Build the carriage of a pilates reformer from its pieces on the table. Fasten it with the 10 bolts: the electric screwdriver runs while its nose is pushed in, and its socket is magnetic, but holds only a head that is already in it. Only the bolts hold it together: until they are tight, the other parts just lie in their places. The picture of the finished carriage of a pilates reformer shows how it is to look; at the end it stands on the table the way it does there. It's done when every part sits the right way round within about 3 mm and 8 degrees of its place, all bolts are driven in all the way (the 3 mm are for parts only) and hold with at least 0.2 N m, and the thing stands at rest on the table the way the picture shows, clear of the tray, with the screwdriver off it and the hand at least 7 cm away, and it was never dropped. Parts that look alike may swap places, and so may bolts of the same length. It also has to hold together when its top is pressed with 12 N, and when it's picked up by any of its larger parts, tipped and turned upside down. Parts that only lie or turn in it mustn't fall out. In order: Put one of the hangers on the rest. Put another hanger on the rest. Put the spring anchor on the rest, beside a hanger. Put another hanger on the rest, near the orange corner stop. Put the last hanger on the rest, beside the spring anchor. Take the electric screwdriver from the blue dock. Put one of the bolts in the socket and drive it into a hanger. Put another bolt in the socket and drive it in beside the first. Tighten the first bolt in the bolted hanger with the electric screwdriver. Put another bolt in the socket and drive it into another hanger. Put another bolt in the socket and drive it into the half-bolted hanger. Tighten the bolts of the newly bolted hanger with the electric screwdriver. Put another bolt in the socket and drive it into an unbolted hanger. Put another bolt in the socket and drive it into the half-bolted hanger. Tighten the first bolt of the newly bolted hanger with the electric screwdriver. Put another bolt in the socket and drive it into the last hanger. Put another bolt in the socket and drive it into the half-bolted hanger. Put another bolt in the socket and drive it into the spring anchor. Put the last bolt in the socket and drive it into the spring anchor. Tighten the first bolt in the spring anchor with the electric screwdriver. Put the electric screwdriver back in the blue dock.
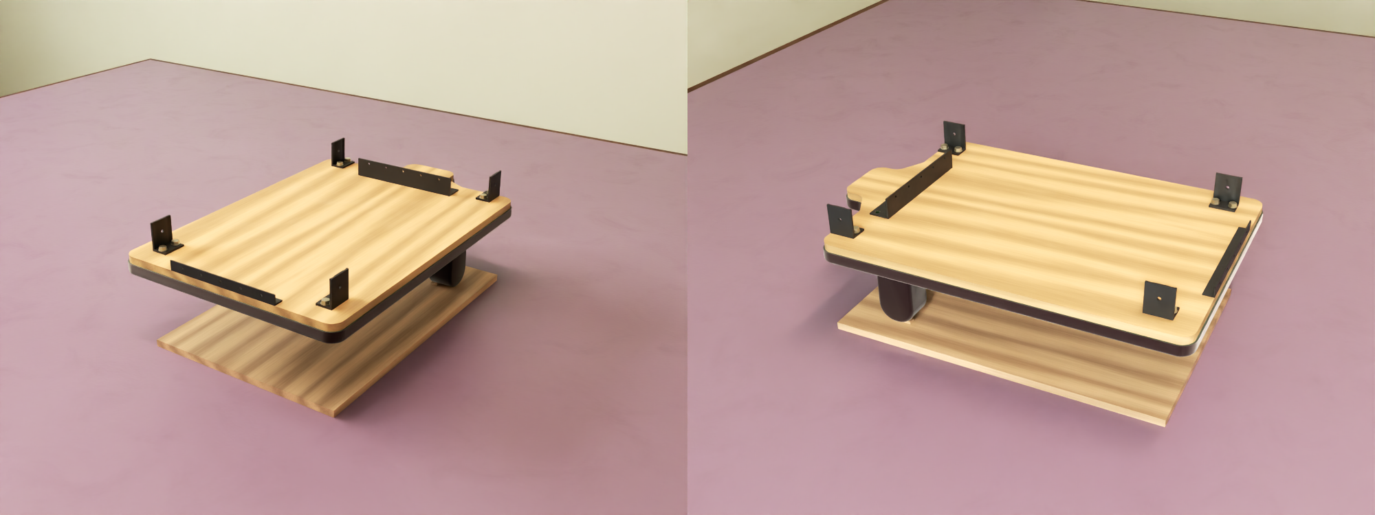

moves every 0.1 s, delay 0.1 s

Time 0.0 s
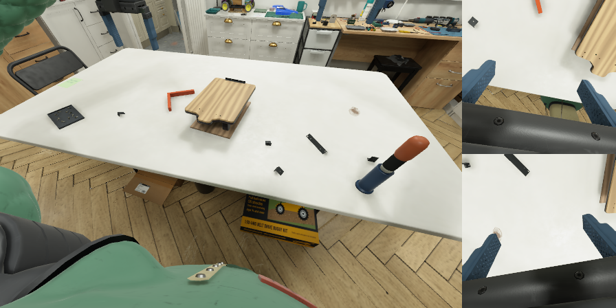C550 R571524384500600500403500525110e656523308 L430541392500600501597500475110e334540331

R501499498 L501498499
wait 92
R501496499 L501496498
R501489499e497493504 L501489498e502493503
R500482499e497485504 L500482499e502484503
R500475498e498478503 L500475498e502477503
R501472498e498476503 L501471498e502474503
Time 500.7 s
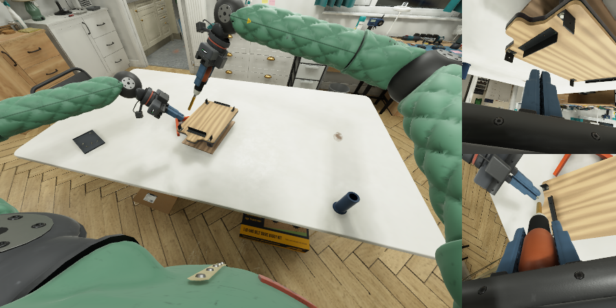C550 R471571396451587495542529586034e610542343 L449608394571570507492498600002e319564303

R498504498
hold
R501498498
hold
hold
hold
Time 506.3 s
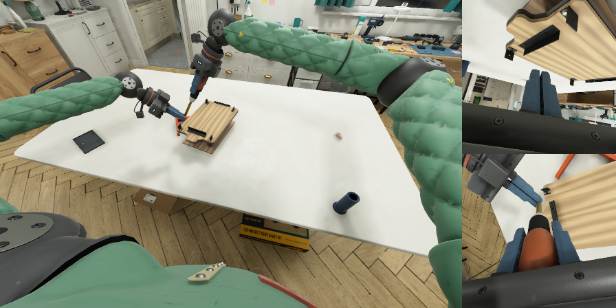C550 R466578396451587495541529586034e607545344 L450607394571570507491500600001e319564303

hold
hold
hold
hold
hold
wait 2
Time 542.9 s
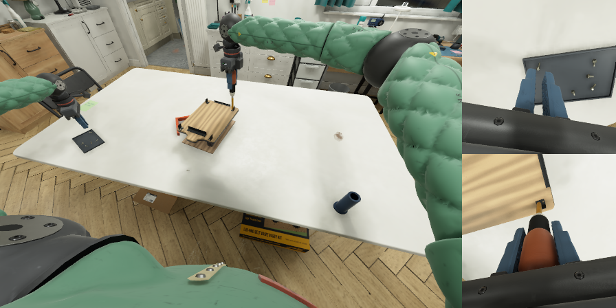C550 R501594435502600499549500587034e594533348 L317636414500600500548500412010e314551290

R501493498
R500493497
R499496497
R499498497
R500500498
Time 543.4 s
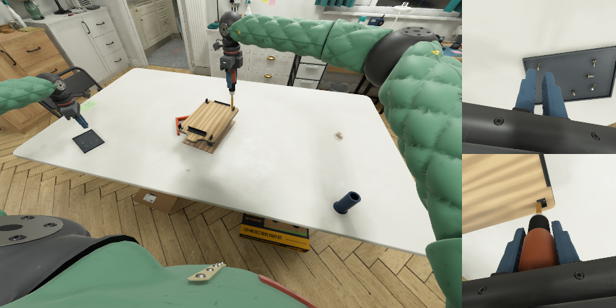C550 R501593434502600499549500587034e594533348 L317636414500600500548500412010e314551290

R501500499
R502499500
hold
R500497500
R499497499
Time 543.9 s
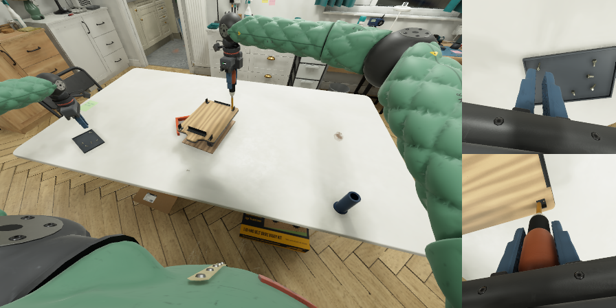C550 R501593434502600499549500587034e594533348 L317636414500600500548500412010e314551290

R499498497
R501498496
R503498497
hold
hold
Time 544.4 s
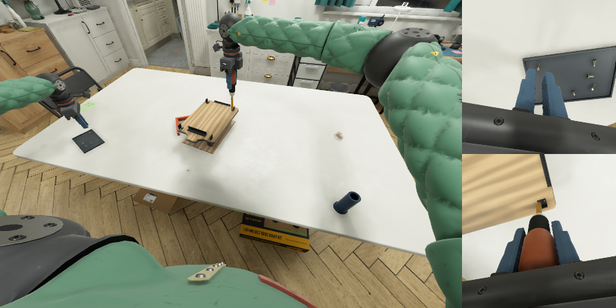C550 R501594434502600499549500587034e594533348 L317636414500600500548500412010e314551290

R502497500
hold
R502498500
R502499499
hold
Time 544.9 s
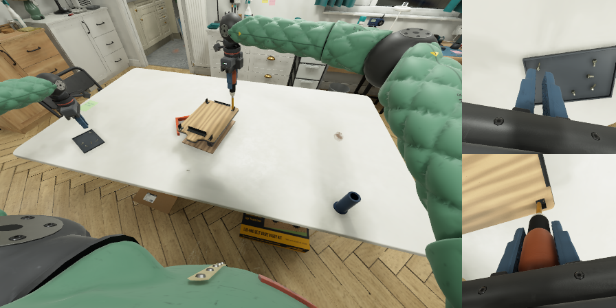C550 R501594434502600499549500587034e594533348 L317636414500600500548500412010e314551290

hold
hold
hold
hold
hold
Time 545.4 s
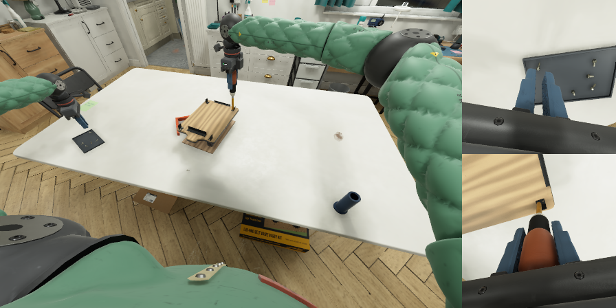C550 R502594434502600499549500587034e594533347 L317636414500600500548500412010e314551290

hold
hold
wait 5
R500495498
R500493498
R500494498
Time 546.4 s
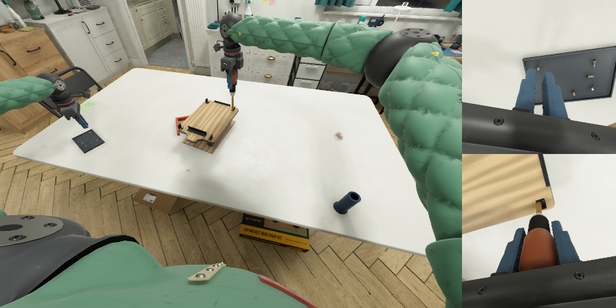C550 R501593434502600499549500587034e594533347 L317636414500600500548500412010e314551290

R499496497
R499498497
R500499498
R500500500
hold
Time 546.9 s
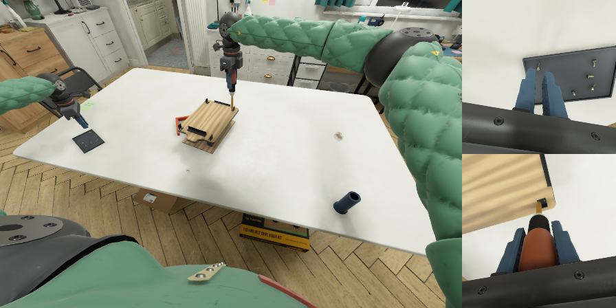C550 R501593434502600499549500587034e594533348 L317636414500600500548500412010e314551290

R500498498
R501497497
R502497497
R503497499
R502498500
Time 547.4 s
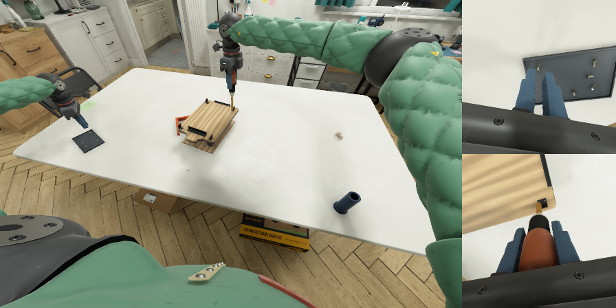C550 R501593434502600499549500587034e594533348 L317636414500600500548500412010e314551290

R501498501
R500498499
hold
hold
R502497500
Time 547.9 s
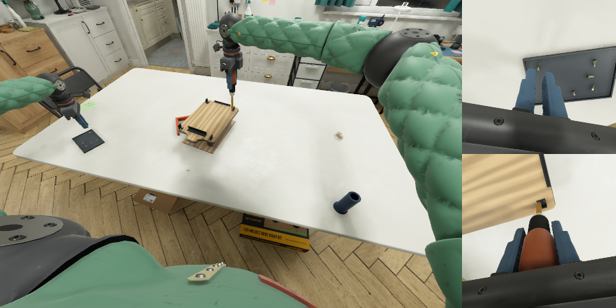C550 R501594434502600499549500587034e594533348 L317636414500600500548500412010e314551290

R502498500
hold
R500498499
hold
hold
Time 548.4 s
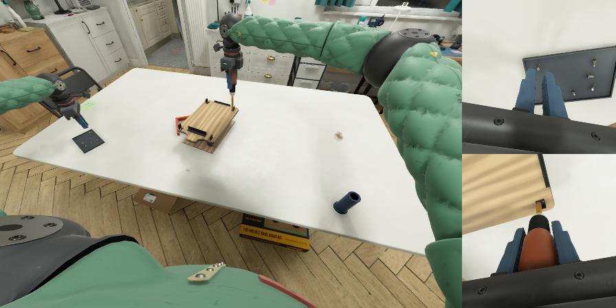C550 R501594435502600499549500587034e594533348 L317636414500600500548500412010e314551290

hold
hold
hold
hold
hold
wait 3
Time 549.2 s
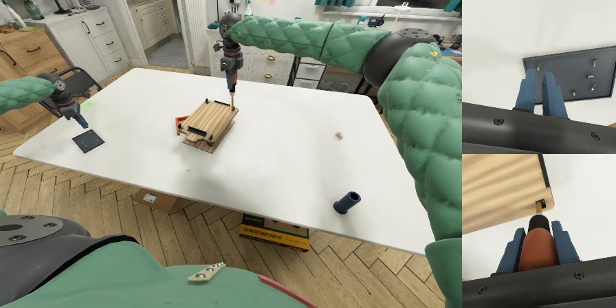C550 R501594435502600499549500587034e594533348 L317636414500600500548500412010e314551290

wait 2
R501497498
R501495498
R501494498
R501491499
R500488499
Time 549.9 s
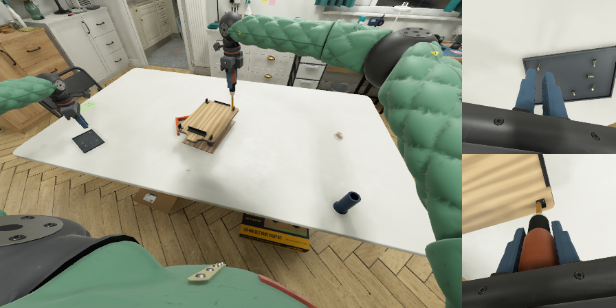C550 R501593435502600499549500587034e594533348 L317636414500600500548500412010e314551290

R499484499e486495503
R499483499
R499485499
hold
hold
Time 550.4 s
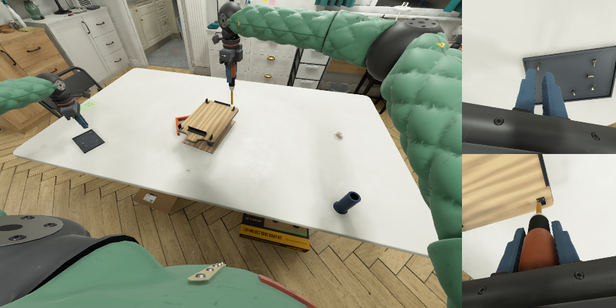C550 R501587435502600499549500587034e593529347 L317636414500600500548500412010e314551290

R501498499
hold
hold
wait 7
R501500498
R501504498
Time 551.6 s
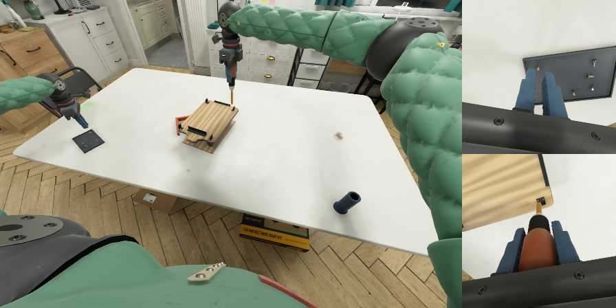C550 R500586435502600499549500587034e592529347 L317636414500600500548500412010e314551290

R502507497
R501509497
R501508498
R501505498
R501503498
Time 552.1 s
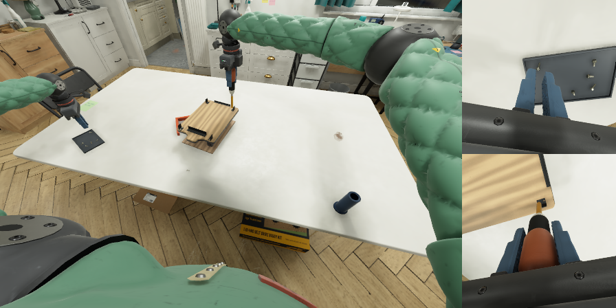C550 R501592434502600499549500587034e593531347 L317636414500600500548500412010e314551290

R501502498
R502500499
hold
R501498499
hold
R499498498
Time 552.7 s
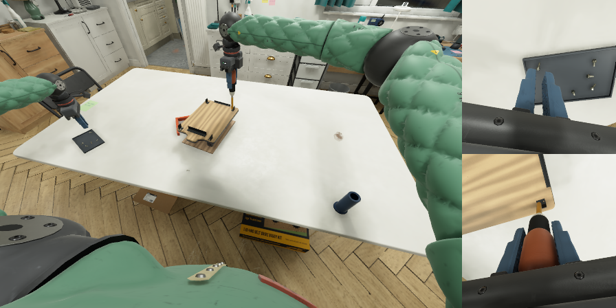C550 R501593434502600499549500587034e593532348 L317636414500600500548500412010e314551290

R499498497
R500498497
R503498498
hold
R501498500
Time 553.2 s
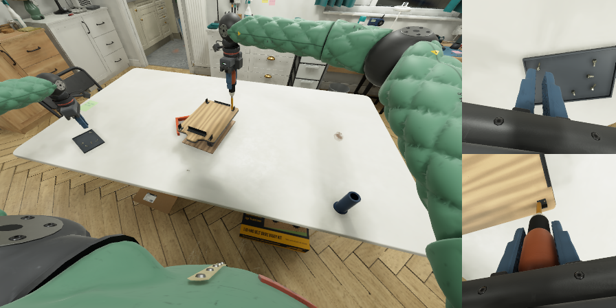C550 R501594434502600499549500587034e594533348 L317636414500600500548500412010e314551290

R500497500
R502497500
hold
R502499499
hold
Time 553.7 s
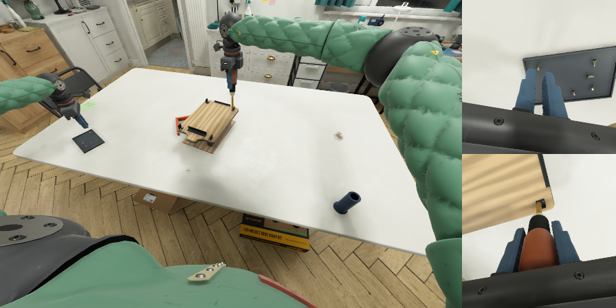C550 R501593435502600499549500587034e594533348 L317637414500600500548500412010e314551290

hold
hold
hold
hold
hold
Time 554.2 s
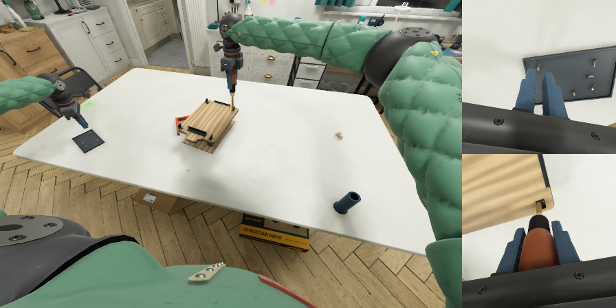C550 R501594435502600499549500587034e594533348 L317636414500600500548500412010e314551290

hold
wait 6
R501496499
R501494499
R500493498
R499495497
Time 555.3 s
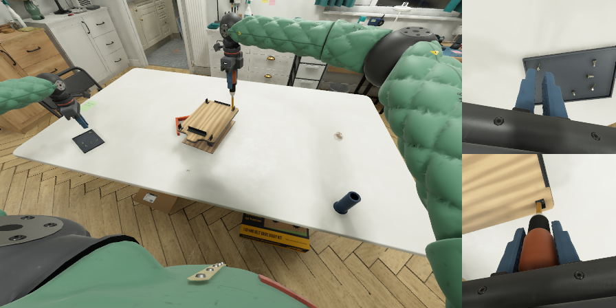C550 R501593435502600499549500587034e594533348 L317636414500600500548500412010e314551290

R499497497
R500499498
R500500499
hold
R500498497
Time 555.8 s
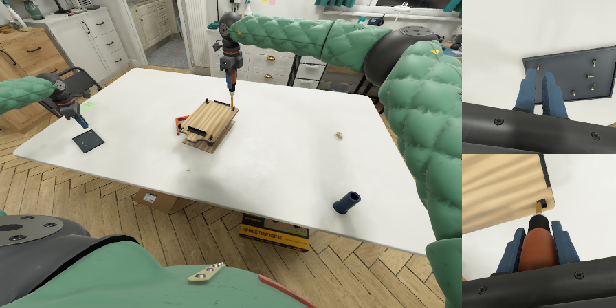C550 R501593434502600499549500587034e593533348 L317636414500600500548500412010e314551290

R501498496
R503497497
R504497499
R502498500
R500498501
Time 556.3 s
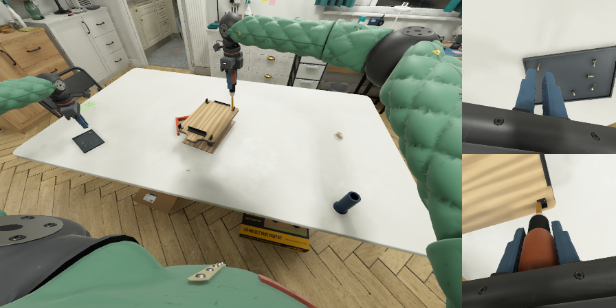C550 R501593434502600499549500587034e594532347 L317636414500600500548500412010e314551290

R499498500
R500498498
hold
R502497498
R503497499
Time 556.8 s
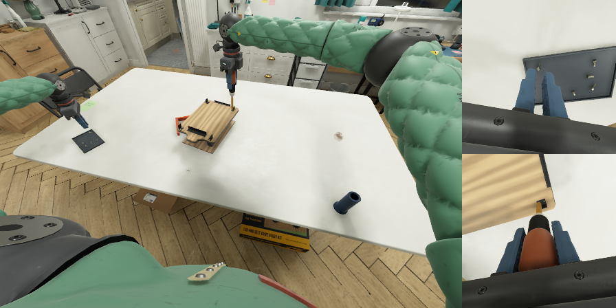C550 R501594434502600499549500587034e594533347 L317636414500600500548500412010e314551290

R502498499
hold
hold
hold
hold
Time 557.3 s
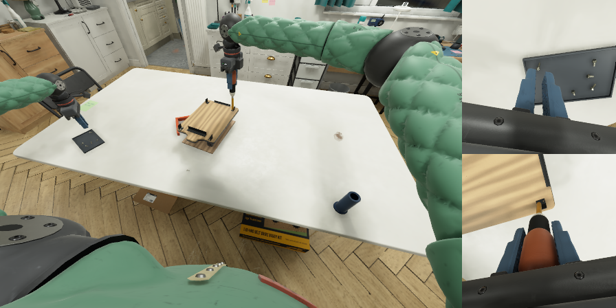C550 R501594434502600499549500587034e594533347 L317636414500600500548500412010e314551290

hold
hold
hold
hold
hold
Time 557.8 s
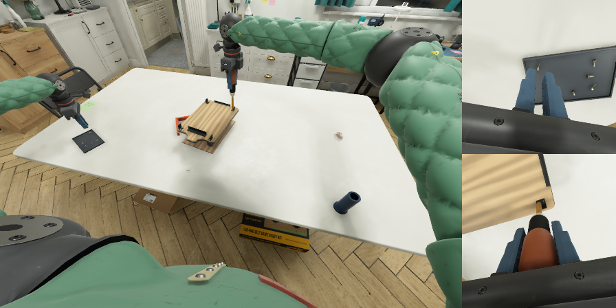C550 R501594434502600499549500587034e594533347 L317636414500600500548500412010e314551290

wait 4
R501496499
R501494499
R500494498
R499495498
R499497498
R500499498
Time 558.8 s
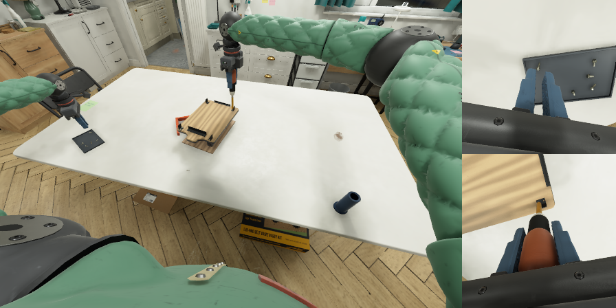C550 R501593434502600499549500587034e594532347 L317636414500600500548500412010e314551290

R501500498
R502499498
hold
R501498499
R500498500
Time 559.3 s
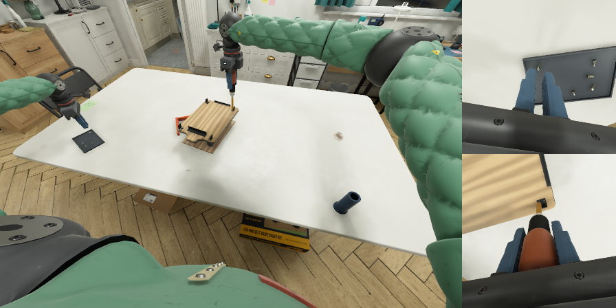C550 R501593434502600499549500587034e594533347 L317636414500600500548500412010e314551290

R499498500
hold
R500497497
R500497496
R501497497
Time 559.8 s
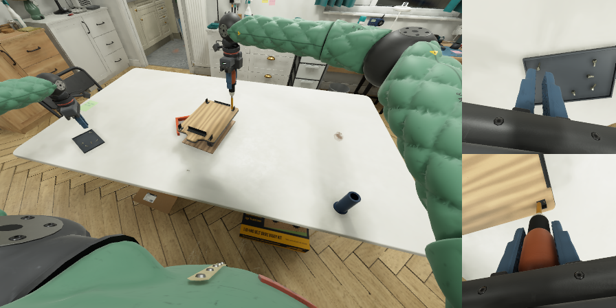C550 R501593434502600499549500587034e593533348 L317637414500600500548500412010e314551290

R503497500
hold
R502498500
R502499499
hold
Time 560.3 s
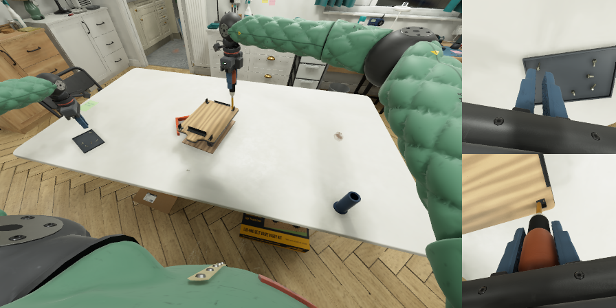C550 R501593434502600499549500587034e594533348 L317636414500600500548500412010e314551290

R501498498
hold
hold
hold
hold
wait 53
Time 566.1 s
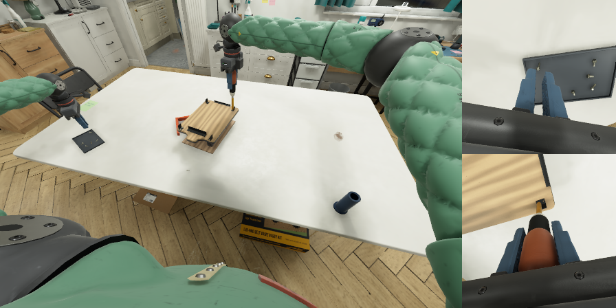C550 R501594434502600499549500587034e594533347 L317636414500600500548500412010e314551290

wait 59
R501496499 L502498498
R501493499 L507498495500501500500
R500489498 L515498491500502500503
R500484497 L526497487500503500500
R501481498 L537496483501505500496
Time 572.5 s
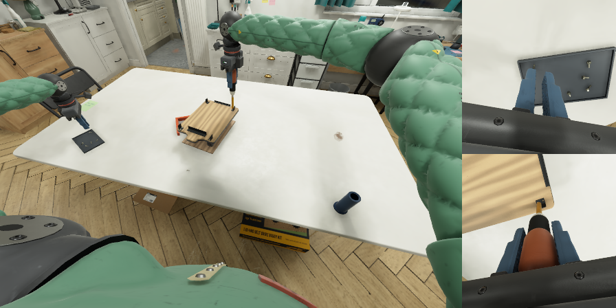C550 R501592434502600499549500587034e594532347 L320637413500600499547500412013e313550289

R502479498 L544495480501506500500
R501480498 L549496477500506500500
R501485499 L549497477500506500500
R501491500 L550497478500506500500
L553498477499507499500
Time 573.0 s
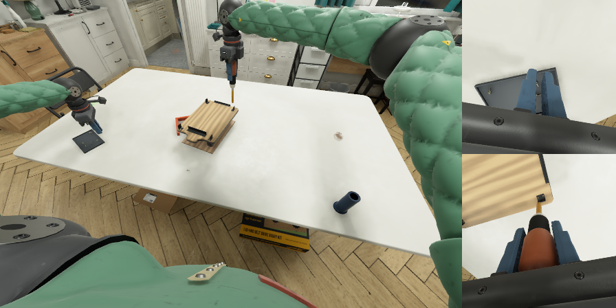C550 R501584434502600499549500587034e593528347 L340636404499600500539501408009e312543285

L553498477499507499500
L551497478500506500500
L550496478500506500500
L550496477500506499500
L551496478500506499500
